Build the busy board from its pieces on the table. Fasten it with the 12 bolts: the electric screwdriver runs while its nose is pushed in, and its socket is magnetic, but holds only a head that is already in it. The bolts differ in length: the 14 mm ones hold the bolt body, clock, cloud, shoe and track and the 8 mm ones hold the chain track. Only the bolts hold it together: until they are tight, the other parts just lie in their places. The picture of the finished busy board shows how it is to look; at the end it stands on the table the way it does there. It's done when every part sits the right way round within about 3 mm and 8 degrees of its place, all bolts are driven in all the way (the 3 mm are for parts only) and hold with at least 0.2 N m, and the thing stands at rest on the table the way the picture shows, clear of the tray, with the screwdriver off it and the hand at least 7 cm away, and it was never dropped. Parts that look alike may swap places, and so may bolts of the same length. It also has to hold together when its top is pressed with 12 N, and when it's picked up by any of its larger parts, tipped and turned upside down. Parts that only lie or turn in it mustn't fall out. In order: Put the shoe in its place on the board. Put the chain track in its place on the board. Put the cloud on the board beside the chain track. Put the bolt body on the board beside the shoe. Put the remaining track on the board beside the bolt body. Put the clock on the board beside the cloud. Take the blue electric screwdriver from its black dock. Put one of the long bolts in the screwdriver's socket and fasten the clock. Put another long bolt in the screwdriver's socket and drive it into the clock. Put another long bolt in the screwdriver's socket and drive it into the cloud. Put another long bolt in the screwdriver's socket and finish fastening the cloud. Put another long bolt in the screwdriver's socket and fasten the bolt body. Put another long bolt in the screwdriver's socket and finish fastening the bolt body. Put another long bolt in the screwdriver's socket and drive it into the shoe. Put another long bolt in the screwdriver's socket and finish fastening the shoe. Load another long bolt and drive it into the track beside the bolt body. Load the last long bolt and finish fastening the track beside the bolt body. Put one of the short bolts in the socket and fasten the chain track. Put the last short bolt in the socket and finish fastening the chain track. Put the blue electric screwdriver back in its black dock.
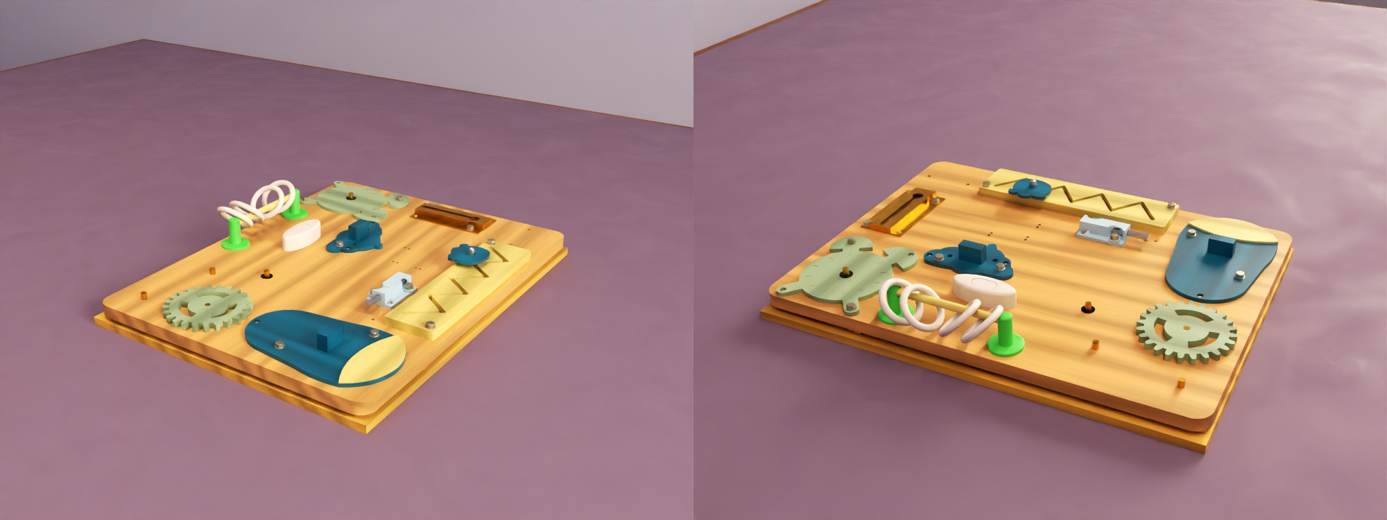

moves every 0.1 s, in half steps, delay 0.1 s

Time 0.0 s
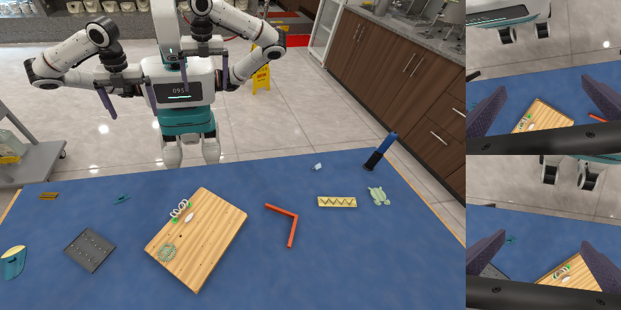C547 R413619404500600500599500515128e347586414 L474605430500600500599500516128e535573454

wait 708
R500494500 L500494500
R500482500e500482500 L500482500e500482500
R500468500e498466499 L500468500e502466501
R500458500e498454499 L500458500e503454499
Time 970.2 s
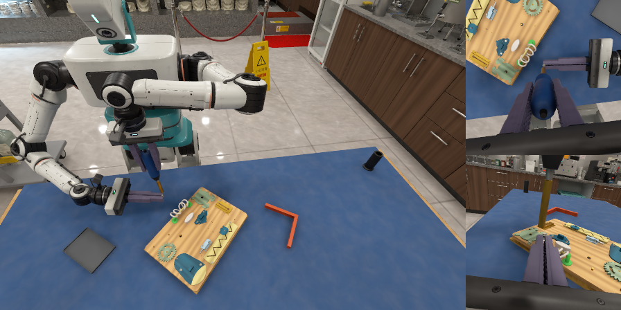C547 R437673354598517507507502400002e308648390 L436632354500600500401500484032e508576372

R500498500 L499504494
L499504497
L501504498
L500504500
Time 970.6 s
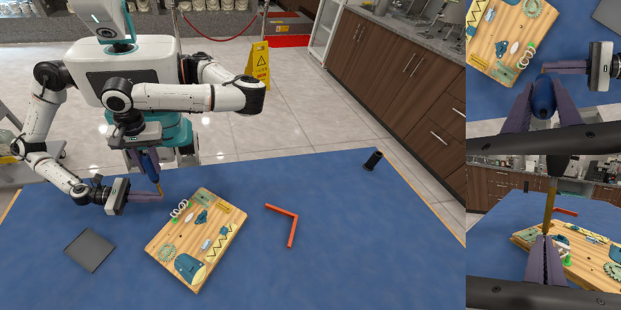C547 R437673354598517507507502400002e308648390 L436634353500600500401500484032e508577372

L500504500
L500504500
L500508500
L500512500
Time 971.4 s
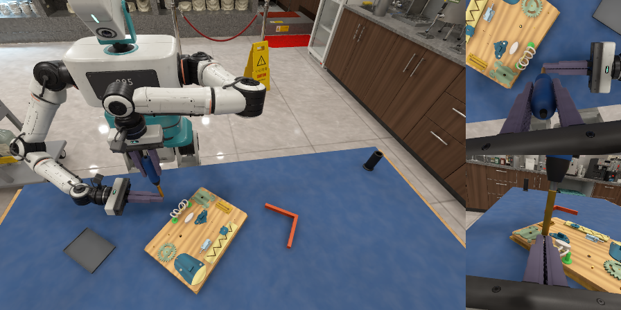C547 R436674354598518507507502400002e308648390 L436636353500600501401500484032e508578371

L499502502
L499496502
L499492502
hold
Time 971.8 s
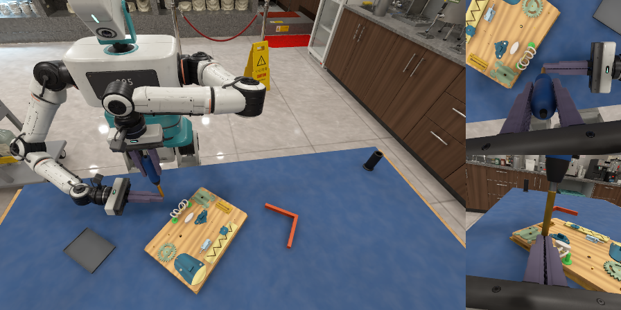C547 R437673354598517507507502400001e308648390 L437635353501600500401501484032e508577371

hold
hold
hold
hold
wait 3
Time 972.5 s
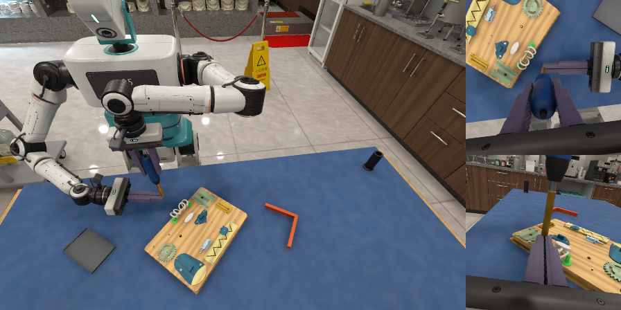C547 R436673354598517507507502400001e308648390 L436635353501600500401501484032e508577371

hold
hold
hold
hold
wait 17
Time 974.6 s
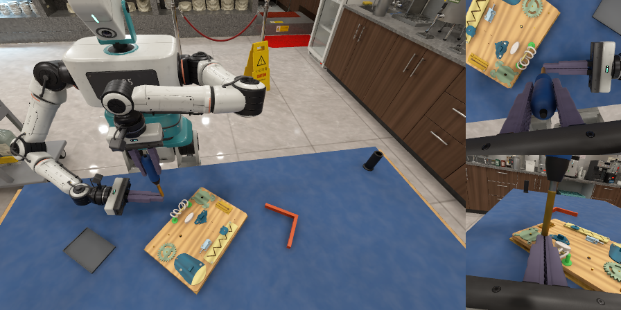C547 R436673354598517507507502400001e308648390 L436635353501600500401501484032e508577371

hold
hold
hold
hold
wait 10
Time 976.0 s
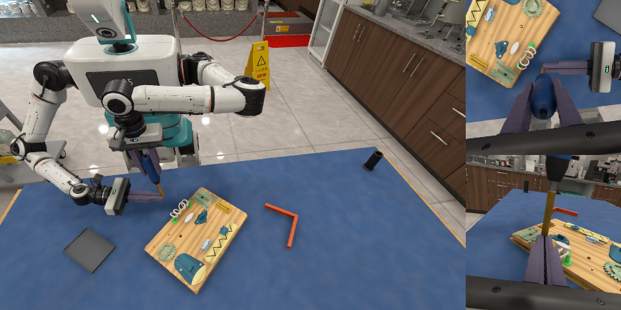C547 R437673354598517507507502400001e308648390 L436635353501600500401501484032e508577371

hold
hold
hold
hold
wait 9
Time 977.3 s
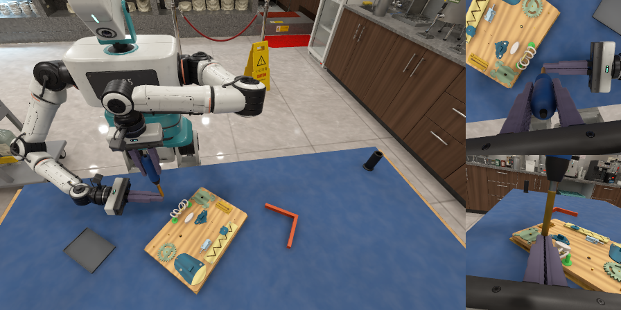C547 R437673354598517507507502400001e308648390 L436635353501600500401501484032e508577371

hold
hold
hold
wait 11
R500500500500500500514
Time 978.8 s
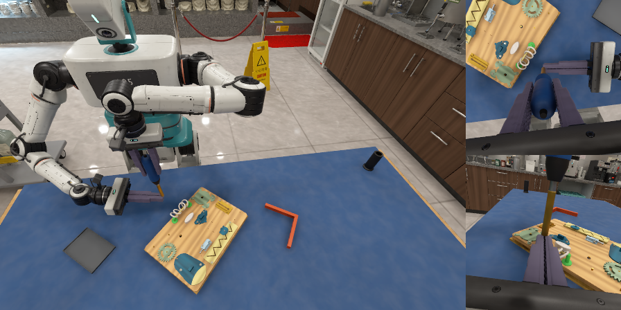C547 R436673354598517507507502400001e308648390 L436635353501600500401501484032e508577371

R500500500500500500510
hold
hold
L500496500
R494500501 L500488500
